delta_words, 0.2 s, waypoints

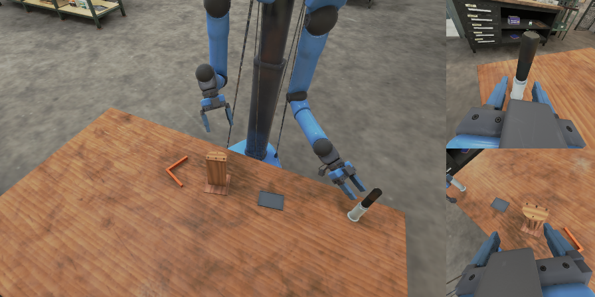R -20 674 705, 26 74 -62, -92 0 -38, 94. L 537 826 470, 54 40 -74, -81 2 -58, 53. Base. Camera 1724, -1 76 65, 100 1 0

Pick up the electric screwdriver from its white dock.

R away 1 L near 1 tipaway 0 close 3 B500499500
